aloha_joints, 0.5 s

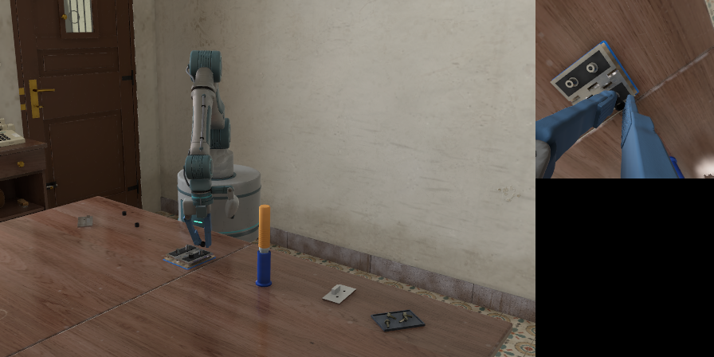R joints -36 40 105 7 35 -5, 457 331 816, -4 5 -100, -58 81 7, 14. Torso joints 142. Base. Camera 1737 1486 1505, -78 -56 -27, -59 81 1
[-0.628, 0.703, 1.834, 0.117, 0.612, -0.083, 0.16, 0.142, 0.000, 0.000, 0.000]

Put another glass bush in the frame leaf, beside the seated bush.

[-0.626, 0.729, 1.822, 0.119, 0.599, -0.087, 0.00, 0.142, 0.000, 0.000, 0.000]
